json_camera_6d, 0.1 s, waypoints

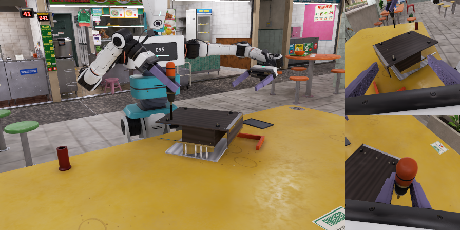R 10 -103 1019, 74 67 7, -17 29 -94, 34. L 350 -140 1330, -74 53 -41, -58 -22 78, 128. Base. Camera 500, -4 -96 -29
{"right": {"position": [0.010, -0.103, 1.019], "rotation": [0.650, -0.685, -0.331, -0.172, 0.291, -0.941], "gripper": 0.034}, "left": {"position": [0.350, -0.140, 1.330], "rotation": [-0.327, -0.820, -0.469, -0.583, -0.216, 0.783], "gripper": 0.128}, "base": [0.000, 0.000, 0.000]}

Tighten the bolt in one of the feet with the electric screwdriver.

{"right": {"position": [0.083, -0.113, 1.022], "rotation": [0.645, -0.676, -0.356, -0.208, 0.293, -0.933], "gripper": 0.000}, "left": {"position": [0.349, -0.140, 1.330], "rotation": [-0.324, -0.821, -0.470, -0.584, -0.217, 0.782], "gripper": 0.128}, "base": [0.000, 0.000, 0.000]}
